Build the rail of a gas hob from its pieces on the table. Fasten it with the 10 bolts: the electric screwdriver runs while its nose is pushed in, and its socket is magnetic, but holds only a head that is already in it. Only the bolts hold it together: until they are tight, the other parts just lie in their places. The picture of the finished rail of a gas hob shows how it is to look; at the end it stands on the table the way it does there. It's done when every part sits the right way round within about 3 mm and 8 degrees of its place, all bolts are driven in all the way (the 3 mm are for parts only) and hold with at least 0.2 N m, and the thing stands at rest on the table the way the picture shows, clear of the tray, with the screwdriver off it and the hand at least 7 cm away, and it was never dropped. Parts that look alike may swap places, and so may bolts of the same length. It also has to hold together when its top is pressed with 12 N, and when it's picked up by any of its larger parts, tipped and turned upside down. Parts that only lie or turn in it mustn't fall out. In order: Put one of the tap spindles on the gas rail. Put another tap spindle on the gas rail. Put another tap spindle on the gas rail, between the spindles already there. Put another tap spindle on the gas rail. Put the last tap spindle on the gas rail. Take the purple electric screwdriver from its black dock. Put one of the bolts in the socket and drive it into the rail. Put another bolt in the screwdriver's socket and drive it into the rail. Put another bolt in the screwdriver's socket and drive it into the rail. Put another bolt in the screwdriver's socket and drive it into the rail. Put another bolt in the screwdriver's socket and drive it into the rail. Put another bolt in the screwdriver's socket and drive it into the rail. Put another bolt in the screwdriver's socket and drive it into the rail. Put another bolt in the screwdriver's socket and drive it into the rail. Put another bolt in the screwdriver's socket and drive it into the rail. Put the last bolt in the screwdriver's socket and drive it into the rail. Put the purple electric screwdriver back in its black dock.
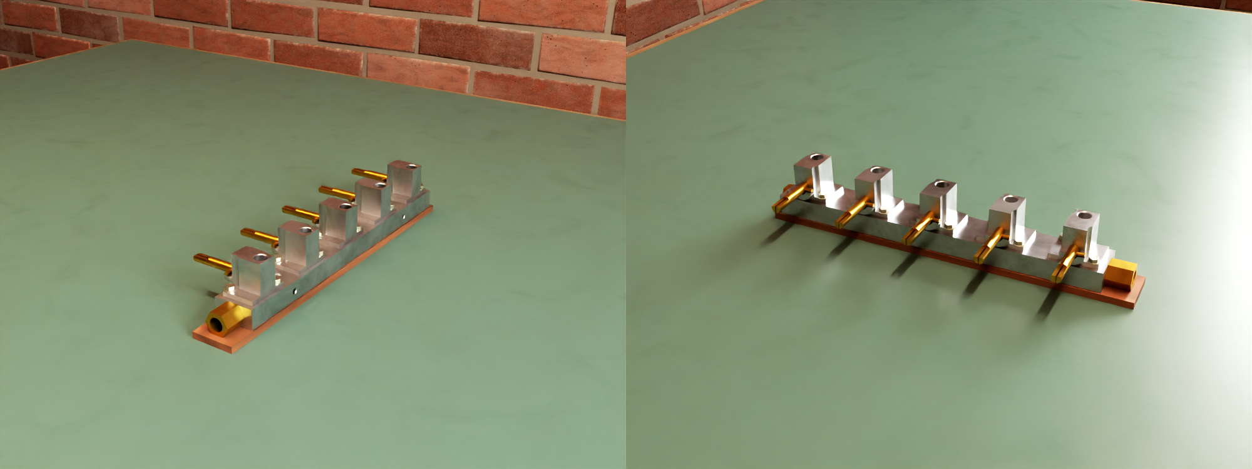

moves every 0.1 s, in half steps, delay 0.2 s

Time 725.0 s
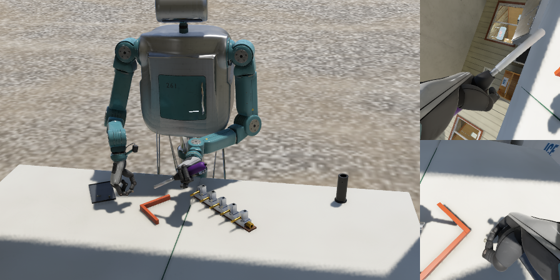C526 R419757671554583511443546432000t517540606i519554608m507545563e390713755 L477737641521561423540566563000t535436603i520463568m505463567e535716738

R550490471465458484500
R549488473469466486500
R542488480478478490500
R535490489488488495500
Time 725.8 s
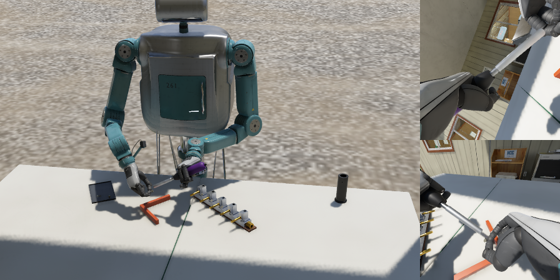C526 R438752661563577510489521403000t517540606i519554608m507545563e389712751 L476737642520561424539566564000t535436603i520463568m505463567e535716738

R502498499
hold
hold
hold
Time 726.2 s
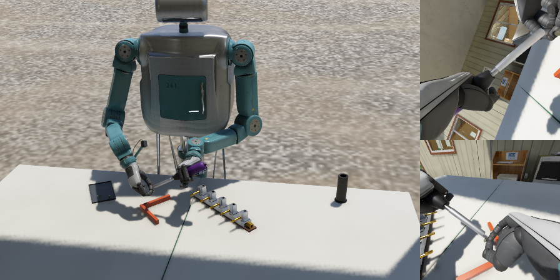C526 R440752661563577509490520402000t517540606i519554608m507545563e389712751 L476737642520561424539566564000t535436603i520463568m505463567e535716738

hold
Lm500490491
Rt502508495i502492495m500500501
Rt502513492i503487492
Rt502514491i502486490
Rt502515490i502485490 Lm501490490
Rm500500499
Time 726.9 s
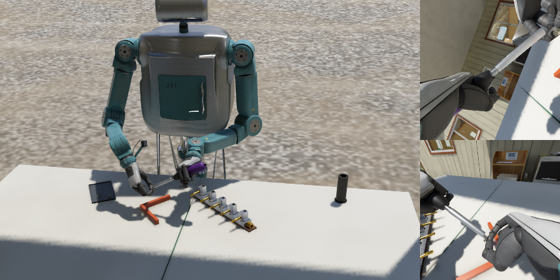C526 R440752661563577509490520402000t518540606i520554608m507545563e389712751 L476737642520561424539566564000t535436603i520463568m505463567e535716738

hold
hold
hold
hold
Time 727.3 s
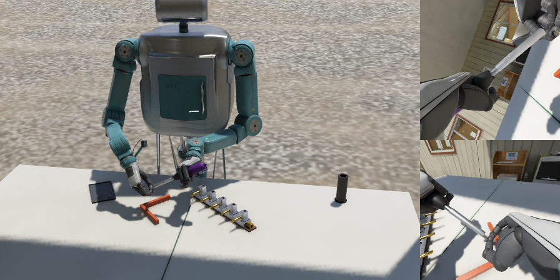C526 R440752661563577509490520402000t517540606i519553608m507545563e389712751 L476737642520561424539566564000t535436603i520463568m506463567e535716738

hold
Lm500490490
hold
hold
hold
hold
hold
hold
hold
hold
hold
Rt503516490
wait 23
Rt504515490 Lm500491489
hold
hold
R498494501
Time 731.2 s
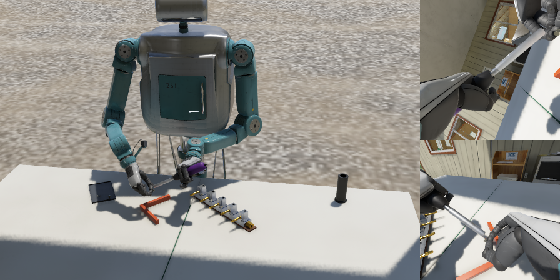C526 R440752661563577509490520402000t518540606i519553608m507545563e389712751 L476737642520561424539566564000t535436603i520463568m505463567e535716738

R494482501 Lm500490490
R492478502
R494484501
R500488500
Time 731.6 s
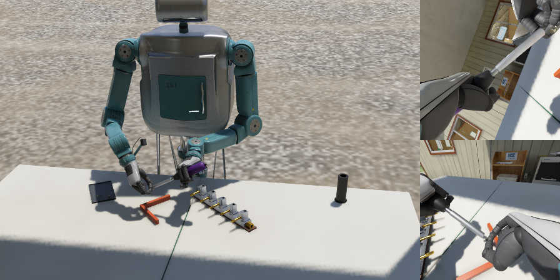C526 R439749661563577509490520402000t518540606i519553608m507545563e389712751 L476737642520561424539566564000t535436603i520463568m505463566e535716738

R504492500
R509494499
R509496499
R508496498
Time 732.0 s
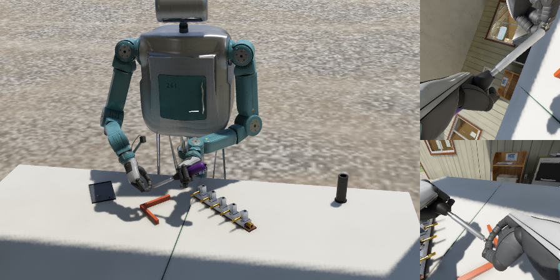C526 R439747661563577509490520402000t518540606i519553608m507545563e388711751 L476737642520561424539566564000t535436603i520463568m505463567e535716738

R510494497
R513492495
R516490495
R516490495
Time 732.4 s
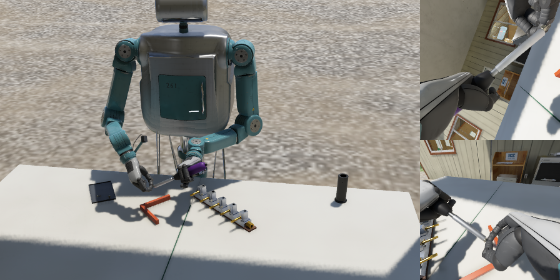C526 R440747661563577509490520403000t518540606i519553608m507545563e389712750 L477737641520561424539566564000t535436603i520463568m505463567e536715738

R514490496499498498500
R512492497 L493502504
hold
R506496499 Lm501490490
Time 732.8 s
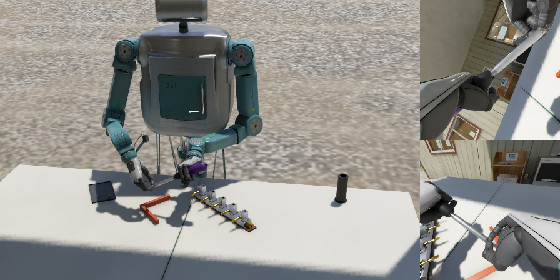C526 R442746660563577510490520403000t517540606i519553608m507545563e390712749 L477736641519562424539567564000t535436603i520463568m505463567e536715738

R498500501
R497500502
Lm501490491
R502498499
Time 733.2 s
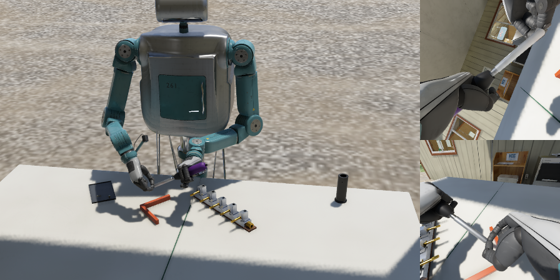C526 R441746660563577510491520402000t518540606i519553608m507545563e390712749 L477737641519562424539566564000t535436603i520463568m506463567e536715738

hold
hold
hold
Lm500490490
hold
hold
hold
Ri503486489
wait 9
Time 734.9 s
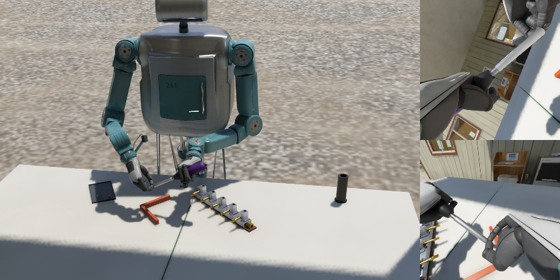C526 R441746660564577510491520402000t518540606i519553608m507545563e389711749 L477737642519562424539566564000t535436603i520463568m505463567e536715738

hold
Lm500490490
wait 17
Li502492490
hold
hold
hold
hold
Li501492490
hold
hold
hold
hold
hold
hold
hold
hold
hold
hold
hold
hold
Rt504515491
hold
hold
hold
Li501492489
hold
hold
hold
hold
hold
hold
hold
hold
hold
Li502492489
Lm501491489
hold
hold
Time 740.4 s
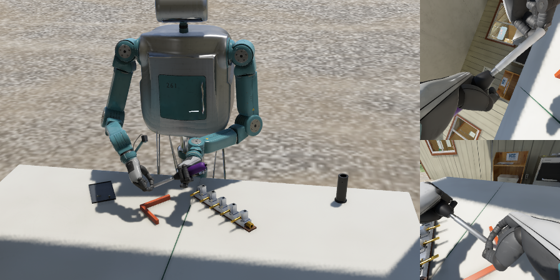C526 R441746660564577510491520402000t518540606i519553608m507545563e389711749 L477737642519562424539567564000t535436603i520463568m505463567e536715738

hold
hold
hold
Lm500490490
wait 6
Li501492490
Ri503485488
R504500500t503509495i502491494
Rt500501500i500499500
Rt500499500i500501500
R503498501t500498500i500502500
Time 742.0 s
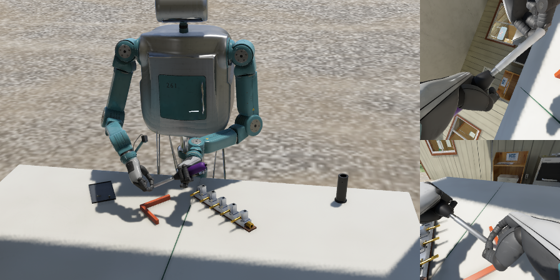C526 R441746660564577510491520402000t518540606i519553608m507545563e389711749 L477737642519562424539566564000t535436603i520463568m505463567e536715738

Rt500497500i500503500
Rt501496500i500503500
Rt500495500i499506499m500499504 Lm500490491
Rm500499506
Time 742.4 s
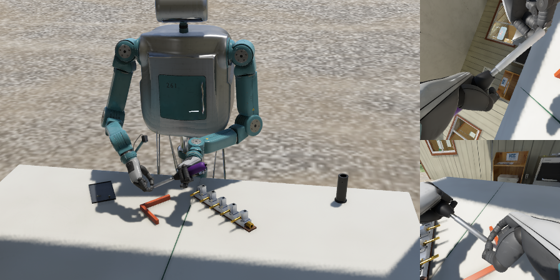C526 R441746660564577510491520402000t517538606i519556608m507545563e389712749 L477737642520562424539566564000t535436603i520463568m505463567e536715738

Rt500498500i499505499m500500506
Ri500501500m500500506
R494504501t500501500i500499500m499500506
R480514505t501504498i501496499m499500503
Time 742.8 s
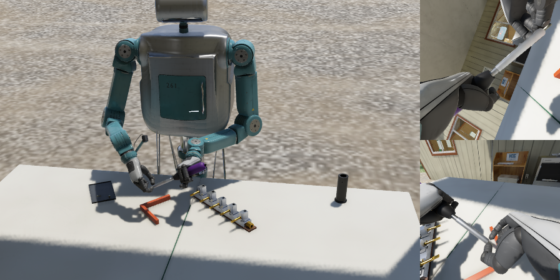C526 R441746660564577510491520402004t517534606i518562607m507544569e389712749 L476737642520561424539566564000t535436603i520463568m505463567e535716738

R470520508t501507497i501494498m500500498 L503496501
R471520510t501509496i502491496 L511490498501500497500
R480516509m500500497 L523480496500500493500e524498493
R490508506t499494503i499503503m500500502 L537468492497502488500
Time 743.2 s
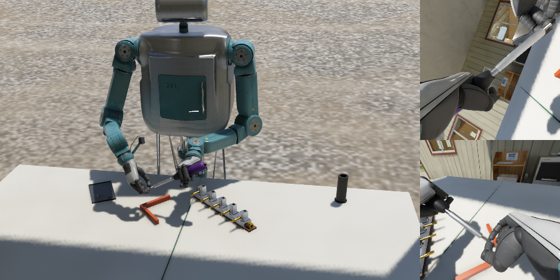C526 R437749661564577510491520402000t518539604i519557606m506544571e387711751 L477736642520561424540566564000t535436603i520463568m505463567e535716738

R497502502m500500505 L548458488494504478500m501490490
Rm500499503 L558450484492504467500
Rm500500502 L563448481491506461500
Ri500501500 L567454477489506458500
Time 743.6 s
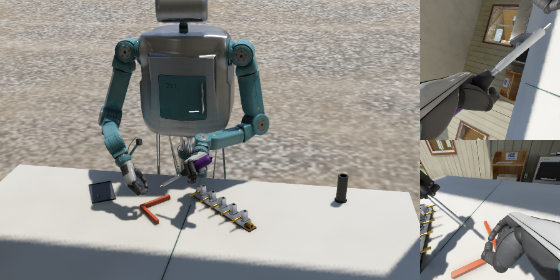C526 R435750662564577510491520402000t518536606i519558608m506543573e386711752 L486729639526556421549562561000t535436603i520463568m506463567e543715737

L571458475489504453500
L575460474487504450500m500490490
L580464474486504448500e574458475
L580470474486504448500
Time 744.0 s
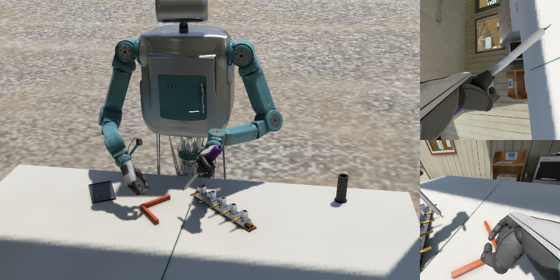C526 R435751662564577510491520402002t517534606i518559608m506543574e386711752 L501718634539537416570547553000t535436603i520463568m506463567e556710733

L575480477488502452500i501492489
L568496478488502456500
L553510480490500467500
L533522485493500481500
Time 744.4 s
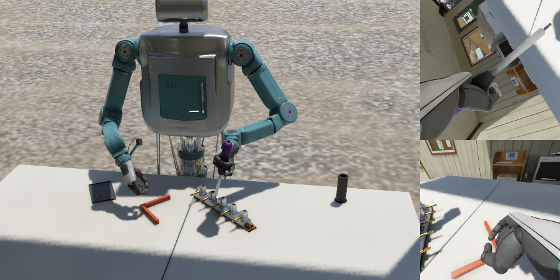C526 R435750662564577510491520402002t517534606i518559608m506543574e386711752 L518712629546511412585523547000t535436603i520463568m506463567e571701729

L517524493498500492500
L508520498500500496500
L505514497
L503510498502500499500
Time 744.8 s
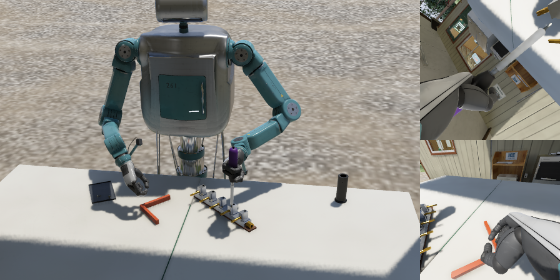C526 R435750662564577510491520402002t517534606i518559608m506543574e386711752 L524716626546500411588513546000t535436603i520463568m506463567e574699729

L502506499
hold
Li502492489
hold
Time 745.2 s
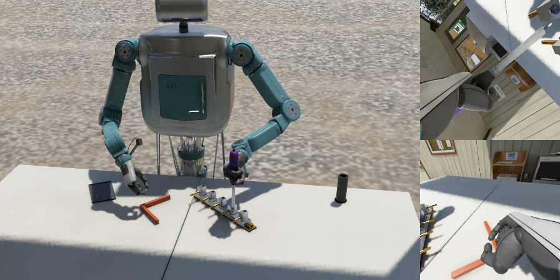C526 R435750662564577510491520402002t517534606i518559608m506543574e386711752 L525718626546500411588512546000t535436603i520463568m506463567e574699729

hold
hold
hold
hold
Li501492489
Lm500490490
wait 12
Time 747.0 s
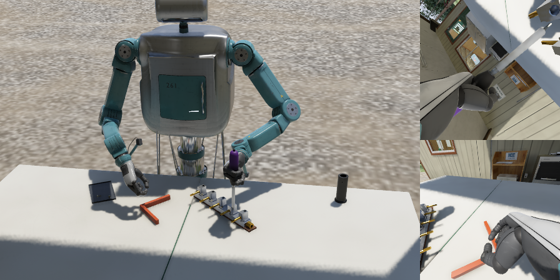C526 R435750662564577510491520402002t517534606i518559608m506543574e386711752 L525718626546500411588512546000t535436603i520463568m505463567e574699729

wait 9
Lm500491489
hold
hold
Lm500490490
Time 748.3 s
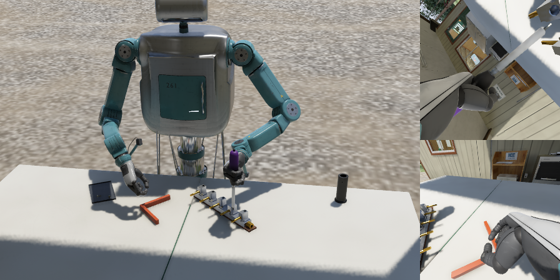C526 R435750662564577510491520402002t517534606i518559608m506543574e386711752 L525718626546500411588512546000t535436603i520463568m505463567e574699729

hold
hold
hold
hold
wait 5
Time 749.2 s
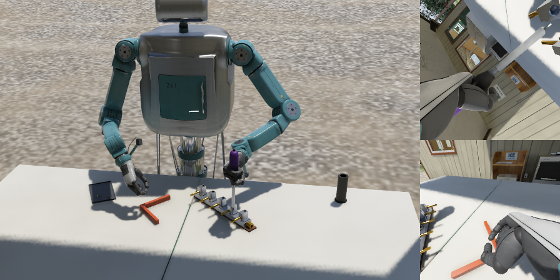C526 R435750662564577510491520402002t517534606i518559608m506543574e386711752 L525718626546500411588512546000t535436603i520463568m505463566e574699729

hold
hold
hold
hold
hold
Lm501490491
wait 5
Lm500490490
hold
hold
hold
hold
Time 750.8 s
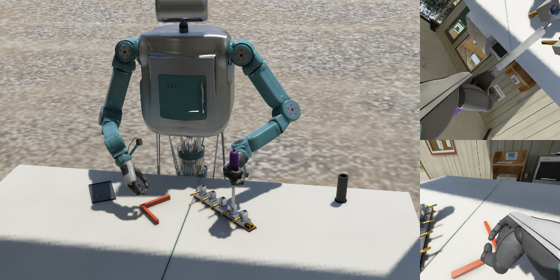C526 R435750662564577510491520402002t517534606i518559608m506543574e386711752 L525718626546500411588512546000t535436603i520463568m506463567e574699729

hold
hold
hold
hold
hold
hold
hold
hold
hold
hold
hold
Lm500490490
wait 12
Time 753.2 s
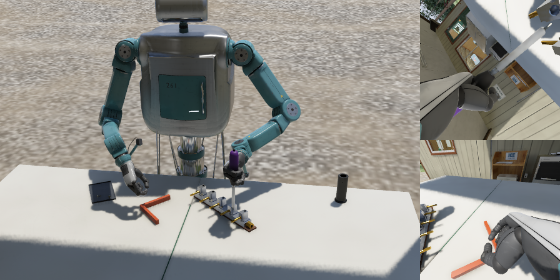C526 R435750662564577510491520402002t517534606i518559608m506543574e386711752 L525718626546500411588512546000t535436603i520463568m505463567e574699729

hold
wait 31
L501502502
L498506501
L497510502
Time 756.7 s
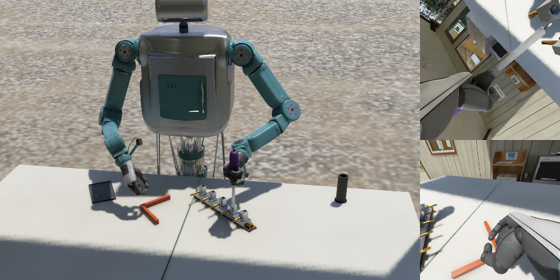C526 R435750662564577510491520402002t517534606i518559608m506543574e386711752 L525718626546500411588512546000t535436603i520463568m505463567e574699729

L497510502
L499512503
L499510503
L499508503
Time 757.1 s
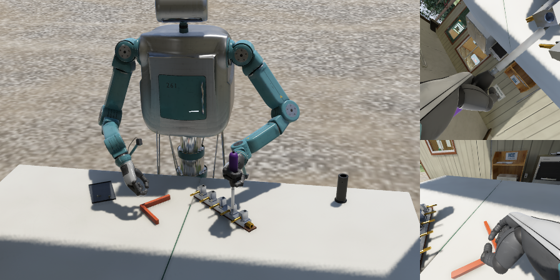C526 R435750662564577510491520402002t517534606i518559608m506543574e386711752 L524720626546500411588512546000t535436603i520463568m505463567e573700729

L501506502i501492490
L501504502
L500502500
L500502500
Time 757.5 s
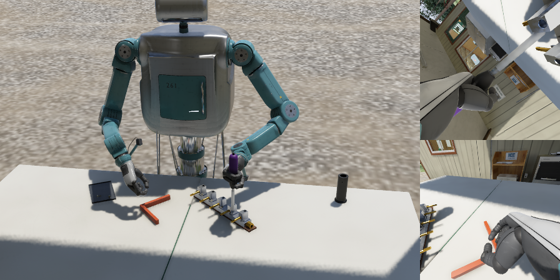C526 R435750662564577510491520402002t517534606i518559608m506543574e386711752 L524722626546500411588512546000t535436603i520463568m505463567e572700729

L500504500
L500504500i502492490
L500502500
L500502500
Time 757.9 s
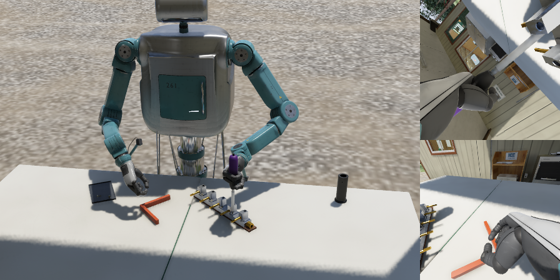C526 R435750662564577510491520402002t517534606i518559608m506543574e386711752 L524723626546500411588512546000t535436603i520463568m505463567e572701729

L500504500
L500504500
L500504500
L500504500
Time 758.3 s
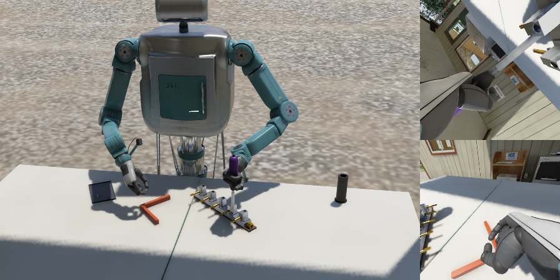C526 R435750662564577510491520402002t517534606i518559608m506543574e386711752 L524724626546500411588512546000t535436603i520463568m505463567e572701729

L500504500
L500506500
Li501492489
L500498500
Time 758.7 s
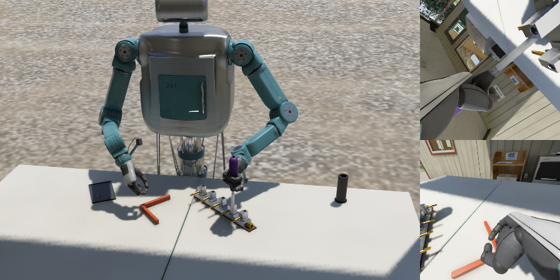C526 R435750662564577510491520402002t517534606i518559608m506543574e386711752 L524725626546500411588512546000t535436603i520463568m505463567e571701729

hold
L500498500
hold
hold
hold
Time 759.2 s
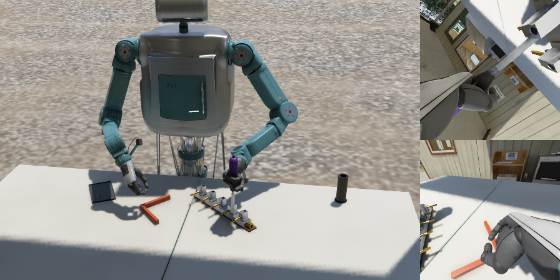C526 R435750662564577510491520402002t517534606i518559608m506543574e386711752 L524725626546500411588512546000t535436603i520463568m505463567e571701729

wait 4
R498502501499496503500 L500500500500500500500
R492504502499488505500 L500502500
R481504504497476511500 L500506500499500498500
R472506507494462517500 L500508500
R466506509493450523500 L500512500499500498500
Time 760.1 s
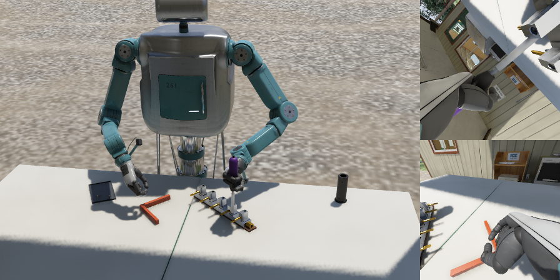C526 R434751663562578512494519402002t517534606i518559608m506543574e385710752 L524725626546500411588512546000t535436603i520463568m505463567e571701729

R462506511493442523500 L500512500
R460506512492440521500 L501512502
R461504513490440518500
R461504513490438515500
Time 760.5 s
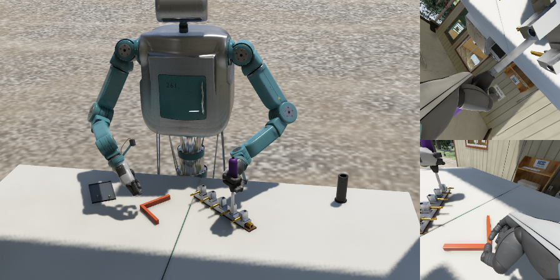C526 R427753665542587526526516405002t517534606i518559608m506543574e376705745 L524726626546499411588512546000t535436603i520463568m505463567e570702729

R459506513489438513500 L503510501
R456508512488438512500
R460508514489438509500 L501510502
R462506515490440506500
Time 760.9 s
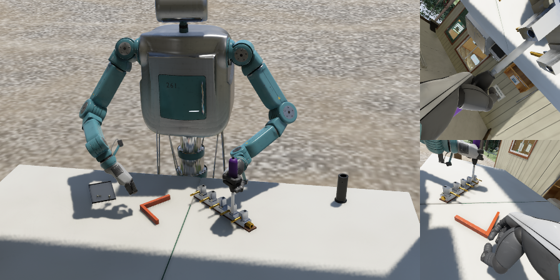C526 R417754669518593532564514424002t517534606i518559608m506543574e371699738 L524726626546499411588512546000t535436603i520463568m505463567e571702729

R462506515489440504500
R460506514488440500500
R458508515487438498500
R458508515488436495500
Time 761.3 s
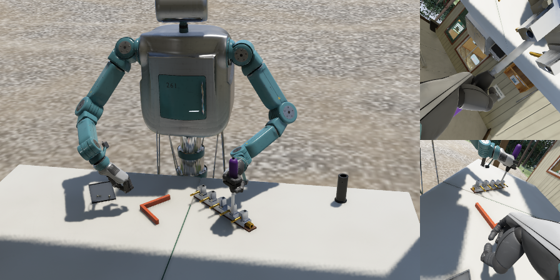C526 R408756672499596527590512458002t517534606i518559608m506543574e369695734 L524726626546500411588512546000t535436603i520463568m505463567e571702729

R456506516487436494500
R455506517488438491500 L498510501
R453506518488438488500
R456506519489440485500
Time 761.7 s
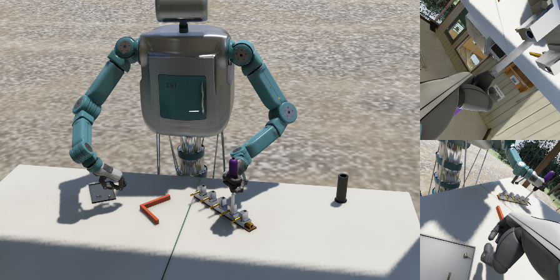C526 R398757676493599516600507503002t517534606i518559608m506543574e368692731 L524726626546500411588512546000t535436603i520463568m505463567e570702729

R455506517489442485500 L501510502
R460506514492450486500
R474504511494464490500
R487504505496480493500
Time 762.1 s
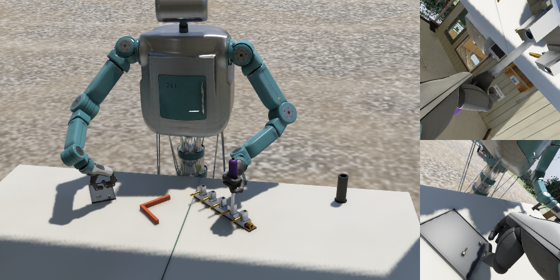C526 R388759679498600504589499545002t517534606i518559608m506543574e367690728 L524727626546499411588512546000t535436603i520463568m505463567e570702729

R494502501499492498500 L501510502
hold
L500510500
hold
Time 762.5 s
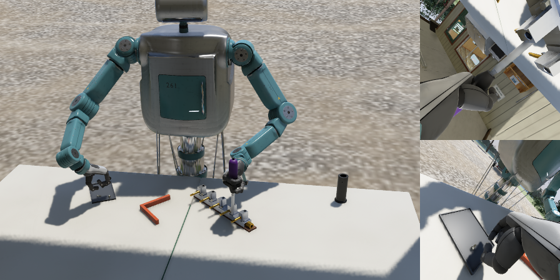C526 R384759681504600501579496561002t517534606i518559608m506543574e367689726 L524727626546499411588512546000t535436603i520463568m505463567e570702729

hold
hold
Lm501490490
Li502492490
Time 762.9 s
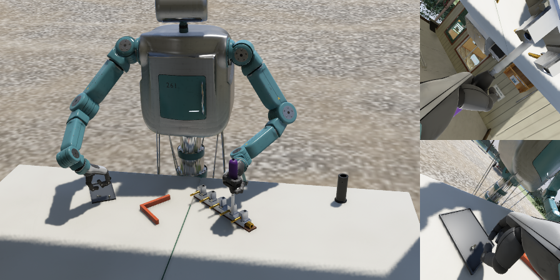C526 R384759681503600502579496561002t517534606i518559608m506543574e367689726 L524727626546500411588512546000t535436603i520463568m505463567e570702729

hold
hold
hold
hold
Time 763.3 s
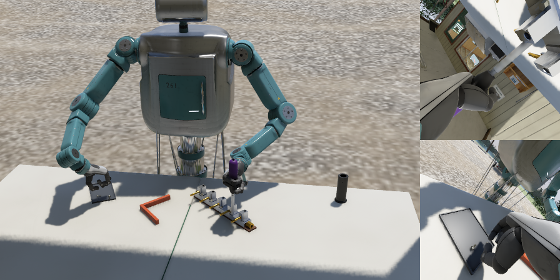C526 R384759681503600502579496561002t517534606i518559608m506543574e367689726 L524727626547499412588512546000t535436603i520463568m506463567e570702729

hold
hold
hold
hold
hold
Lm500490491
hold
hold
hold
hold
hold
hold
Li501492490
hold
hold
Lm501490490
hold
hold
hold
Lm500490490
hold
hold
hold
hold
hold
hold
hold
hold
hold
hold
hold
hold
Li502492490
Lm501491489
hold
hold
hold
hold
hold
hold
Lm500490490
hold
hold
hold
hold
hold
hold
hold
hold
hold
hold
hold
hold
Li501492489
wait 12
Li502492490
hold
hold
hold
hold
hold
hold
hold
hold
hold
hold
hold
Lm501490490
Li501492490
hold
hold
hold
R500506500t500499500i499501500 L500506500
R499518498500498500500 L500502500499500498500
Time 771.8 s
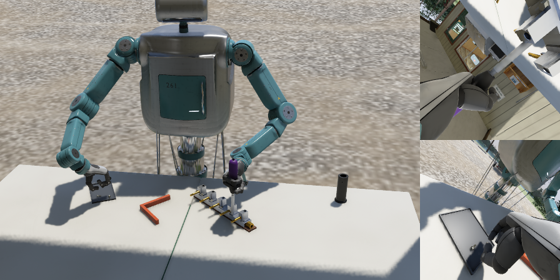C526 R384759681503600502579496561002t517534606i518559608m506543574e367689726 L524727626546499411588512546000t535436603i520463568m506463567e570702729

R501532497i500502500 L498496501500500500500
R503540498t500499500 L499490503
R503536501 L501488502500500500500
R500524500 L500484500m500490490
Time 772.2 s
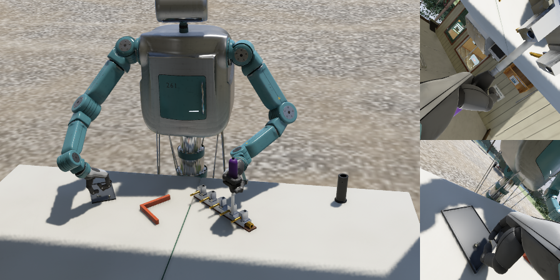C526 R385764681504600502579496561003t517534606i518561608m506543574e369689725 L524726626546500411588512546000t535436603i520463568m506463567e570702729

R498514501 L500488500
R500510500 L500496500
R498506504
R493504509
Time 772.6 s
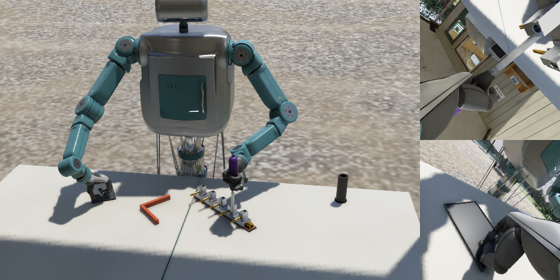C526 R385769681503600502579496561004t517533606i518561608m506543574e373690722 L524724626546500411588512546000t535436603i520463568m506463567e571701729

R491502512
R492500514
R493500516
R493502516
